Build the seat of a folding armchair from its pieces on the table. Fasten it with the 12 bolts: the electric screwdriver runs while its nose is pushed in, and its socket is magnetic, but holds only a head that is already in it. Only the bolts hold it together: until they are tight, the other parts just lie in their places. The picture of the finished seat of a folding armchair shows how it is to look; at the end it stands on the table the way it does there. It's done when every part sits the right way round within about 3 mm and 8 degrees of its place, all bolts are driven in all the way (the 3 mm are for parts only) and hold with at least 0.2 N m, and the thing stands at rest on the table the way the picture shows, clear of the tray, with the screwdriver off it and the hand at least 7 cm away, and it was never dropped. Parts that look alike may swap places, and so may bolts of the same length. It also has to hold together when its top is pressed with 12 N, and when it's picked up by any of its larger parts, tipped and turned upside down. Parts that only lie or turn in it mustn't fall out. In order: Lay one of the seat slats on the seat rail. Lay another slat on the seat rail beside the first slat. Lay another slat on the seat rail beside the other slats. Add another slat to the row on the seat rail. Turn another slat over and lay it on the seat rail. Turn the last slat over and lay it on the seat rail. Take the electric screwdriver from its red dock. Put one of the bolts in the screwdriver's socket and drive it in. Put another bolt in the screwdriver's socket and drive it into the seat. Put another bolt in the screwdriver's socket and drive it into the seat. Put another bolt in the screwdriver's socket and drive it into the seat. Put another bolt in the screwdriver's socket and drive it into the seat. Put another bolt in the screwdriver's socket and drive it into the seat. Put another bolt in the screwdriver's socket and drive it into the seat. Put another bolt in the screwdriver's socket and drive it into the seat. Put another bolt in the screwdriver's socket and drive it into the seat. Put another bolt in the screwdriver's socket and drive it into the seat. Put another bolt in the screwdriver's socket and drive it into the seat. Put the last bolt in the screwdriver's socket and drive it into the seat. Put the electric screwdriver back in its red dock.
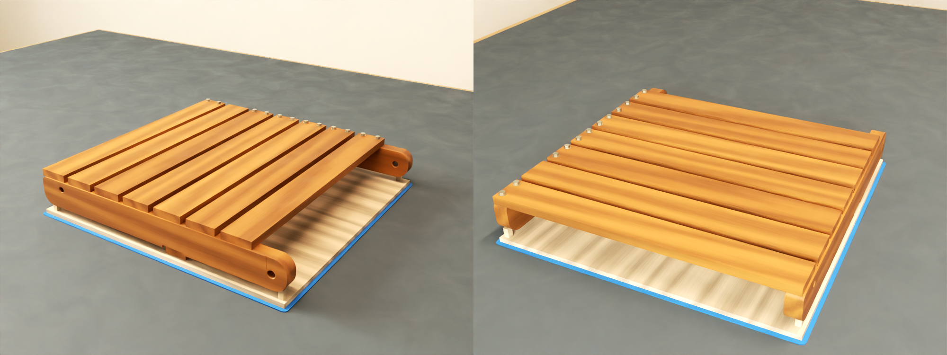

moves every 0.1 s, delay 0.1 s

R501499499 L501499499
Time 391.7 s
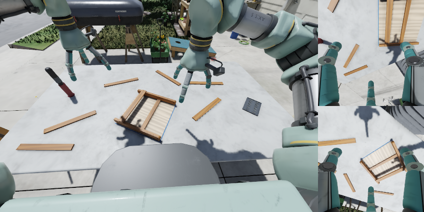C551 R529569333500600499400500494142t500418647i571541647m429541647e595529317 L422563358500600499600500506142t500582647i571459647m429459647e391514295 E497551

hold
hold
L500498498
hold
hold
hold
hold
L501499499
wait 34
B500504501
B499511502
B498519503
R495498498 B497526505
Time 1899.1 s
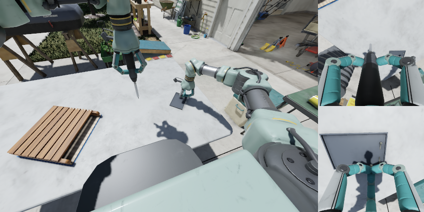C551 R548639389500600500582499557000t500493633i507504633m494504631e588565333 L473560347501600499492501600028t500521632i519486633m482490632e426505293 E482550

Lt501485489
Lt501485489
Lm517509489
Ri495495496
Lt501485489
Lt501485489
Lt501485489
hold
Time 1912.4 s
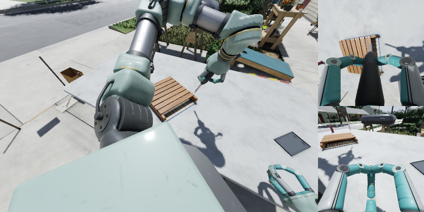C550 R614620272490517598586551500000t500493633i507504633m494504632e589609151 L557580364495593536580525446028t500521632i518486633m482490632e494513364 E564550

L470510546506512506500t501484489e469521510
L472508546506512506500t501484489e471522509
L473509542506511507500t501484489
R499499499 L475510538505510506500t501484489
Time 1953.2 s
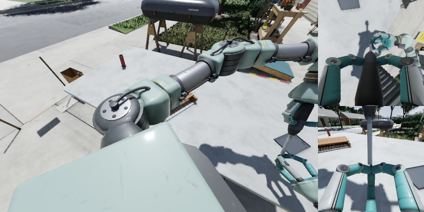C550 R629620281490514599586550502000t500493633i507504633m494504632e593611166 L625583300506588452559458431028t500521633i519486633m482490632e552541336 E564550

L499496495503500500500
L498496493504500500500
L499494490506500501500
L499493488509500501500
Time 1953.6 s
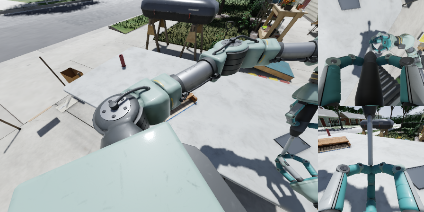C550 R629620281490514599586550502000t500493633i507504633m494504632e593611166 L625582298506590456559462429028t500521632i519486633m482490632e553540334 E564550

L500491485511500501500
L499491483512500501500i479513485
L499492482513500501500
L499493482513500501500
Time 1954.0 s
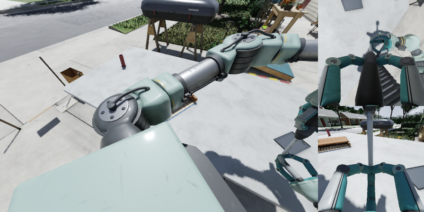C550 R629620282490513599586550502000t500493633i507504633m494504632e593611166 L626580293504595470559473424028t500521632i519486633m482490632e555535329 E564550

L499494483512500501500
L499495485511500501500
L499496489509500501500
L499497493506500501500t500485490
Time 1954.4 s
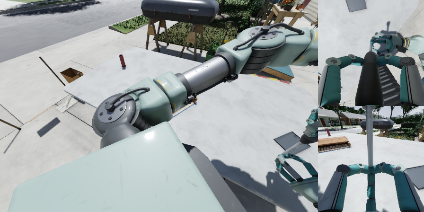C550 R629620282490513599586550502000t500493633i507504633m494504632e593611167 L626579287503599485560487421028t500521632i519486633m482490632e559529321 E564550

L498498497
hold
hold
hold
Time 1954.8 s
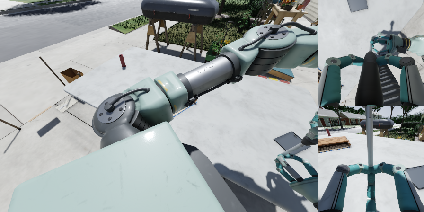C550 R629620282490514599586550502000t500493633i507504633m494504632e593611167 L627579286502599489560490421028t500521632i519486633m482490632e560528318 E564550

hold
hold
hold
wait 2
L502498500501498504500
